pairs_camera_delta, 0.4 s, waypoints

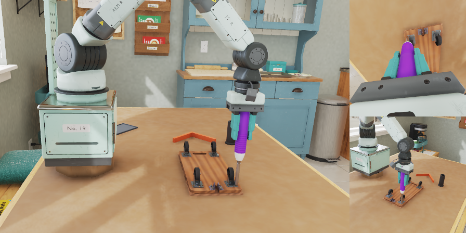R 191 52 899, -5 97 25, -99 -2 -12, 32. Camera 453, 4 -96 -26

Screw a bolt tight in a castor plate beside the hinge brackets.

position x=+0 y=+3 z=+1 rotation rx=+0.1 ry=+0.1 rz=-0.3 grip=-31
